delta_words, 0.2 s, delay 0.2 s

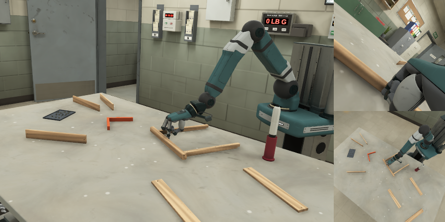R 33 476 1177, -33 93 -12, -88 -36 -32, 0, tips 21 44 80, 18 46 124, 6 43 75. Base. Camera 501, 2 29 96, 100 -6 0

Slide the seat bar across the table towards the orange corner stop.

R left 43 up 1 near 41 ccw 2t500500501i499502500m500500500
